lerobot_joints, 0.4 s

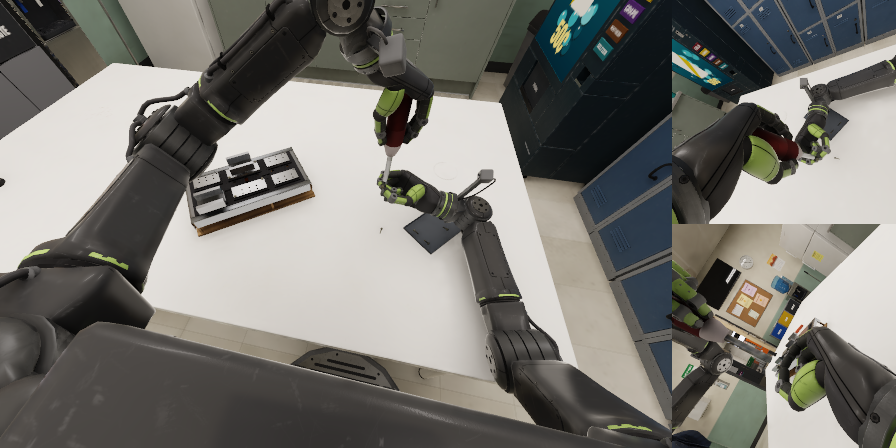R joints 28 10 -17 71 115 -75 9, 472 -1 146, -56 81 19, 82 57 0, 0, tips 18 41 106, 19 53 107, 7 45 63, -10 43 56, -22 42 51. L joints 79 19 -52 97 74 -89 10, 480 -12 280, 0 1 -100, -51 86 1, 26, tips 14 -22 124, 23 -63 125, 6 -63 125, -10 -43 57, -22 -42 51. Torso joints 361. Base. Head 12 56. Camera 94 14 558, 55 12 -83, 21 -98 0
{"right_j1.pos": 27.7, "right_j2.pos": 10.3, "right_j3.pos": -17.0, "right_j4.pos": 70.6, "right_j5.pos": 114.6, "right_j6.pos": -74.7, "right_j7.pos": 9.3, "right_grip.pos": 0, "right_thumb_x.pos": 17.8, "right_thumb_y.pos": 40.6, "right_thumb_z.pos": 105.9, "right_index_x.pos": 19.0, "right_index_y.pos": 53.4, "right_index_z.pos": 107.0, "right_middle_x.pos": 6.7, "right_middle_y.pos": 44.7, "right_middle_z.pos": 62.7, "right_ring_x.pos": -9.8, "right_ring_y.pos": 42.7, "right_ring_z.pos": 55.9, "right_little_x.pos": -21.9, "right_little_y.pos": 41.6, "right_little_z.pos": 50.7, "left_j1.pos": 79.1, "left_j2.pos": 19.1, "left_j3.pos": -52.3, "left_j4.pos": 96.8, "left_j5.pos": 74.3, "left_j6.pos": -89.0, "left_j7.pos": 10.0, "left_grip.pos": 27, "left_thumb_x.pos": 14.5, "left_thumb_y.pos": -21.7, "left_thumb_z.pos": 124.0, "left_index_x.pos": 23.2, "left_index_y.pos": -62.7, "left_index_z.pos": 124.9, "left_middle_x.pos": 5.8, "left_middle_y.pos": -63.5, "left_middle_z.pos": 125.1, "left_ring_x.pos": -10.0, "left_ring_y.pos": -42.5, "left_ring_z.pos": 56.5, "left_little_x.pos": -21.7, "left_little_y.pos": -41.6, "left_little_z.pos": 51.1, "t1.pos": 360.8, "forward.pos": 0.0, "left.pos": 0.0, "turn_left.pos": 0.0, "pan.pos": 11.8, "tilt.pos": 55.6}

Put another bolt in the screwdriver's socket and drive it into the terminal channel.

{"right_j1.pos": 27.7, "right_j2.pos": 10.3, "right_j3.pos": -17.0, "right_j4.pos": 70.6, "right_j5.pos": 114.6, "right_j6.pos": -74.7, "right_j7.pos": 9.3, "right_grip.pos": 0, "right_thumb_x.pos": 17.2, "right_thumb_y.pos": 43.6, "right_thumb_z.pos": 104.9, "right_index_x.pos": 19.9, "right_index_y.pos": 48.5, "right_index_z.pos": 103.4, "right_middle_x.pos": 6.7, "right_middle_y.pos": 44.8, "right_middle_z.pos": 63.3, "right_ring_x.pos": -10.0, "right_ring_y.pos": 43.0, "right_ring_z.pos": 56.3, "right_little_x.pos": -21.6, "right_little_y.pos": 41.7, "right_little_z.pos": 50.7, "left_j1.pos": 78.9, "left_j2.pos": 18.8, "left_j3.pos": -52.7, "left_j4.pos": 96.6, "left_j5.pos": 73.9, "left_j6.pos": -88.7, "left_j7.pos": 9.4, "left_grip.pos": 12, "left_thumb_x.pos": 15.2, "left_thumb_y.pos": -35.7, "left_thumb_z.pos": 121.8, "left_index_x.pos": 22.0, "left_index_y.pos": -54.2, "left_index_z.pos": 122.1, "left_middle_x.pos": 5.4, "left_middle_y.pos": -56.0, "left_middle_z.pos": 121.8, "left_ring_x.pos": -9.9, "left_ring_y.pos": -42.8, "left_ring_z.pos": 55.9, "left_little_x.pos": -21.3, "left_little_y.pos": -41.6, "left_little_z.pos": 51.0, "t1.pos": 360.9, "forward.pos": 0.0, "left.pos": -0.1, "turn_left.pos": 0.0, "pan.pos": 11.9, "tilt.pos": 55.6}
